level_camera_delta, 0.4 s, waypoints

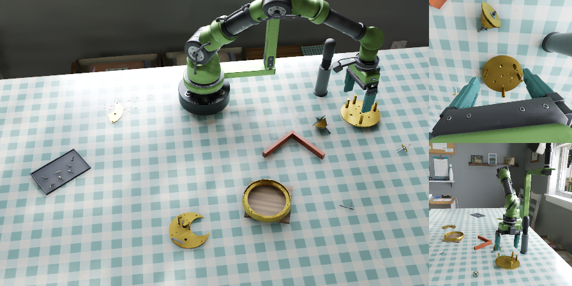R 436 1132 1144, 1 100 -7, -34 7 94, 94. Camera 1974, 0 76 65, 100 0 0

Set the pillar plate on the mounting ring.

R501555496500498500500
